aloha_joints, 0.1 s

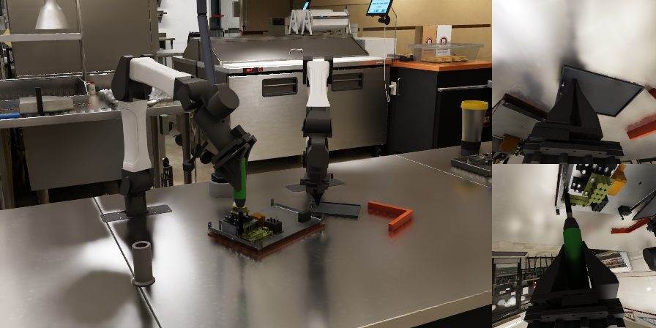R joints 23 0 102 41 74 -19, 401 -117 917, 42 48 -77, -75 66 1, 30. L joints 30 0 130 50 90 -7, 238 203 775, 0 0 -100, 60 80 0, 1. Camera 1538 -589 1307, -89 38 -26, 40 92 -2
[0.523, -0.004, 2.264, 0.880, 1.572, -0.115, 0.02, 0.407, 0.008, 1.777, 0.715, 1.288, -0.340, 0.40]

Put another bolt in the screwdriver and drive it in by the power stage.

[0.523, -0.003, 2.264, 0.880, 1.572, -0.115, 0.00, 0.407, 0.008, 1.784, 0.708, 1.288, -0.340, 0.27]
